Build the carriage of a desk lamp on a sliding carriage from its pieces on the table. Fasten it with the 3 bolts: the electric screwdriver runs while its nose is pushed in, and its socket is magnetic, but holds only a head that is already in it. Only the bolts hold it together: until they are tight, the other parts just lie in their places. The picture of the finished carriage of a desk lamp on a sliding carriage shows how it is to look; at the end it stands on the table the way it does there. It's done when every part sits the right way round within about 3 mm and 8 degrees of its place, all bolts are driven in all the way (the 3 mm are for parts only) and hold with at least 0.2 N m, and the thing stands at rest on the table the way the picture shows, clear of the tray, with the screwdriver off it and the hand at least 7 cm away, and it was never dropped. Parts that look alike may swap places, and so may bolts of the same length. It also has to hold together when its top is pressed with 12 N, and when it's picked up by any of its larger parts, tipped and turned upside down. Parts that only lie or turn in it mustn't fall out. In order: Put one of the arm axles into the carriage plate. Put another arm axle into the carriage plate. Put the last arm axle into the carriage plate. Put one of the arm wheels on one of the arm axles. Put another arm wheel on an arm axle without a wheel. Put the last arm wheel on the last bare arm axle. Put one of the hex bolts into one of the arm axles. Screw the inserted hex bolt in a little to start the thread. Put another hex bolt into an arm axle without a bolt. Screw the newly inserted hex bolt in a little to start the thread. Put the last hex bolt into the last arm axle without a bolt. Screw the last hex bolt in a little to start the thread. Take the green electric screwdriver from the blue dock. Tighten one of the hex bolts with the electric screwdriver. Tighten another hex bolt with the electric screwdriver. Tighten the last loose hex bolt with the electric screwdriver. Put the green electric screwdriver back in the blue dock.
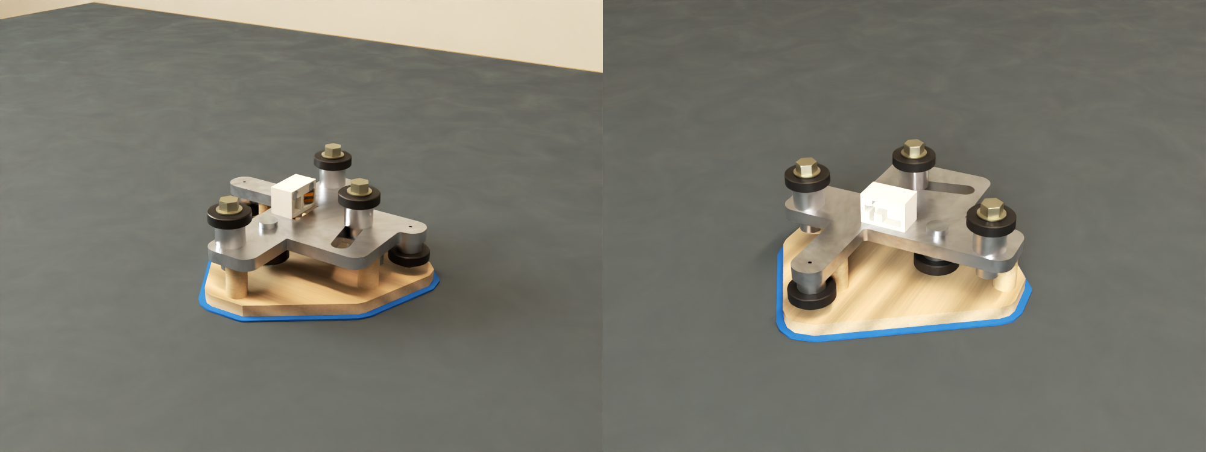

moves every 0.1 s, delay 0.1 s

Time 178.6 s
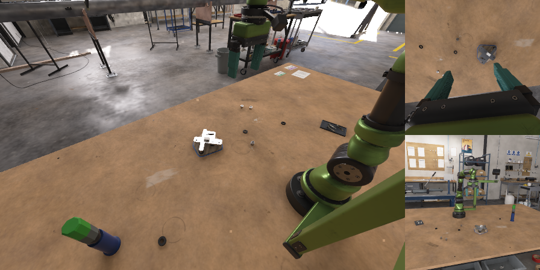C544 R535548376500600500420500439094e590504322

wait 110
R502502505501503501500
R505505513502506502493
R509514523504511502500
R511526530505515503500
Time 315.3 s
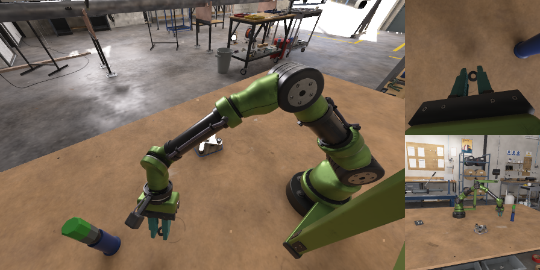C544 R474619281495590456401500512023e542529316

R512488546494505500500
R512493549494505500500
R512495549495506501500
R513496549495506501500
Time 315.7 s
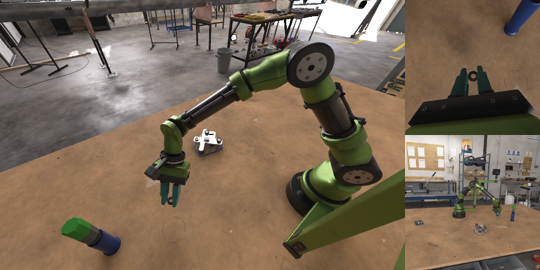C544 R478615298490586450402500519023e549523327

R512496549494506501500
R512497549494506501500
R512498549495506502500
R512498549495506502500
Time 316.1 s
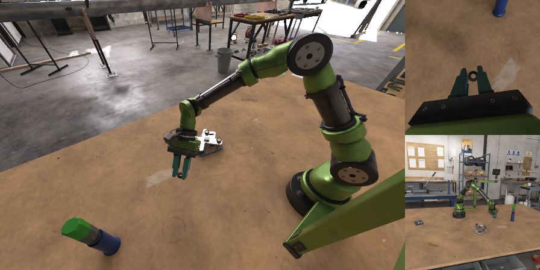C544 R484613322483581444404500529023e556522338

R513499548494506502500
R513500548494506502500
R513500548495506502500
R513500549495505502500
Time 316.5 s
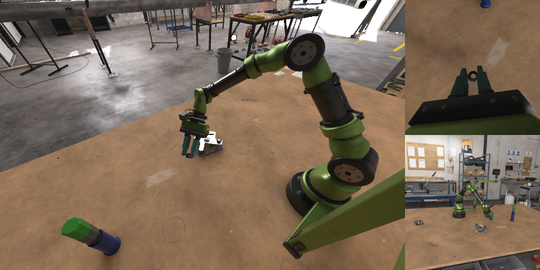C544 R489612343475575439407500538023e560525349

R513500549495506502500
R513501549495506502500
R513502548495506503500
R513503547495506503500
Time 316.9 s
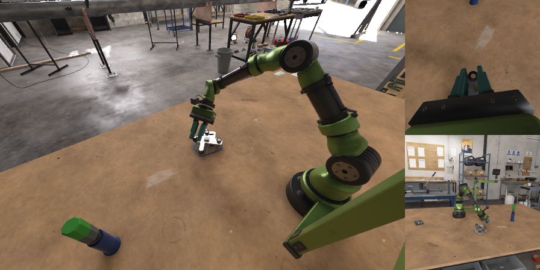C544 R495612364467569436411500545023e564530359

R510505539496505502500
R506508526497503502500
R503508513
hold
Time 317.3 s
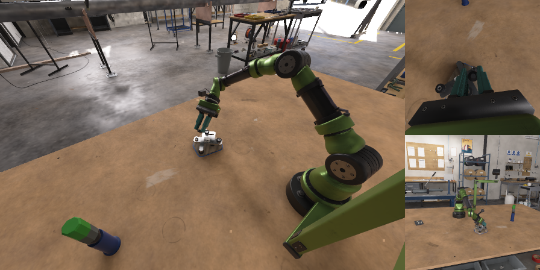C544 R498615379461564434414500551023e567538368

R500501501
hold
hold
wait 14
R498501497
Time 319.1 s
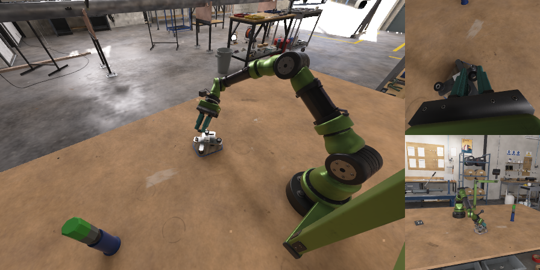C544 R498615379461564434414500551023e567539369

R496502493
R495503490
R494504490
R495504492
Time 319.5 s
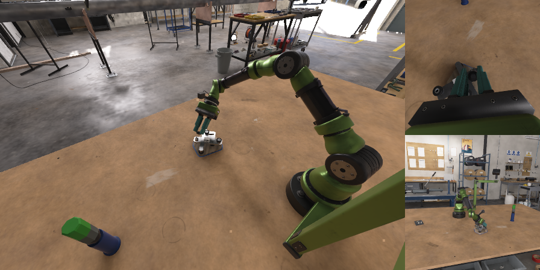C544 R497616376461564434414500551023e566539368

R496504494
R497503495500501500500
R497501495
R498500496
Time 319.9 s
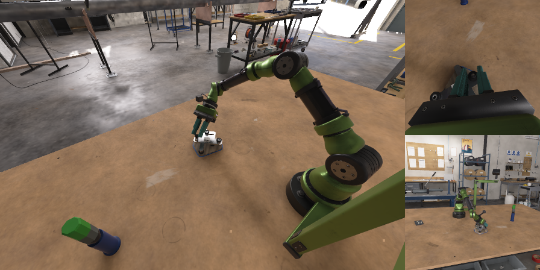C544 R495618374461564434414500551023e565539367

R498500496
R498500497503500498500
R498501497508500495500
R498502497516500490500
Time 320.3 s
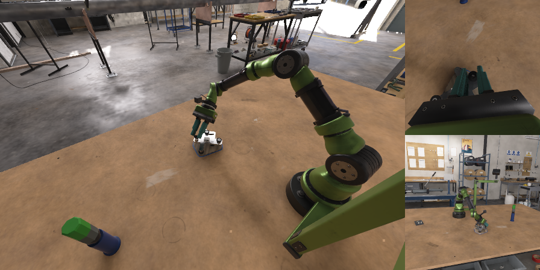C544 R494618372462567437414500551023e565537366

R498504496522499486500
R498504497521500487500
R498503498516500491500
R499502500510500495500
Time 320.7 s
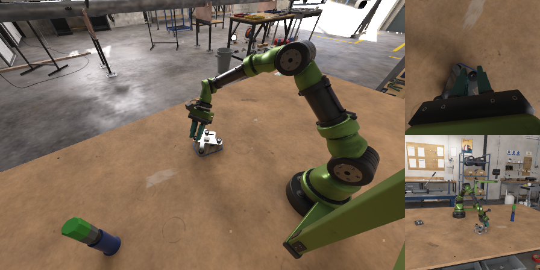C544 R493620371475588459414500551023e560529354

hold
hold
hold
hold
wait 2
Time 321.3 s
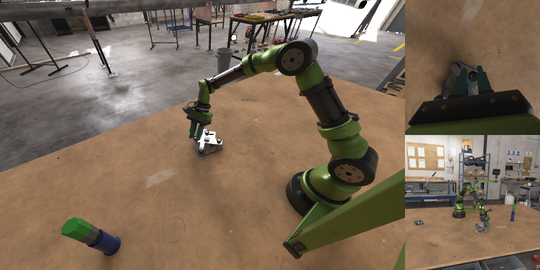C544 R493620371478591464414499551023e558527351

hold
R501501502
R502501503500500499500
R502501503
R502501502
R501502501
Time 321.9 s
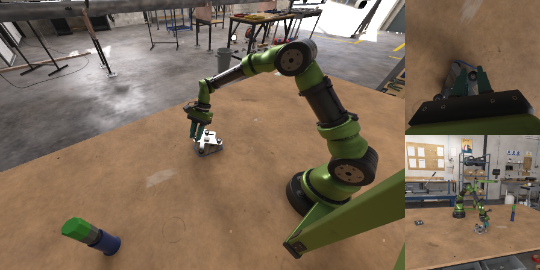C544 R494620371479591464414500551023e558528351

R500502501
R500501500
hold
hold
hold
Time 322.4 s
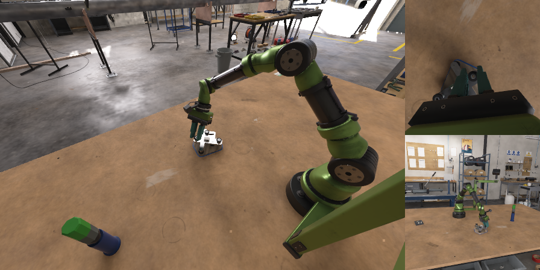C544 R494621372478591464414500551023e558528351

hold
hold
R500501500500500500515
R500501500500500500510
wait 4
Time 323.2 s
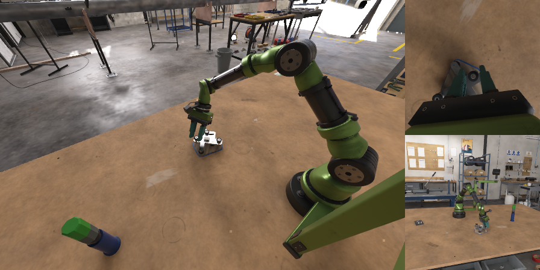C544 R494621372478591464414500551033e558528351

R500499500
R500492500
R500485500
R500483500
R500485500
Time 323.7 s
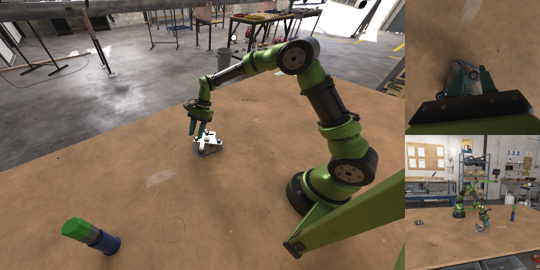C544 R494617372478591464414500551033e559527350

R500490500
hold
hold
hold
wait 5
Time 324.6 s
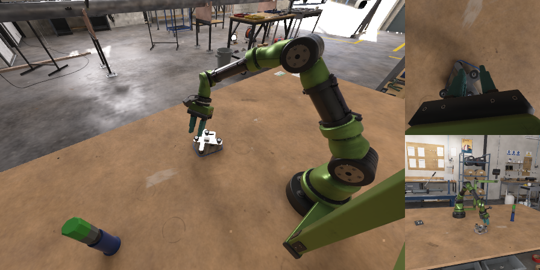C544 R494614372478591464414500551033e560525349

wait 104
R500499500
R503492500500501500500
R509483501500503500493
R524483504501509499500
R539489507502515498500
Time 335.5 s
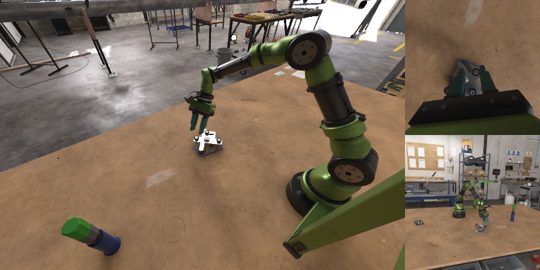C544 R497609372477591465416500554033e562523348

R549495509503518498500
R551500509503519497493
R552503508502519497500
R551504508502519497500
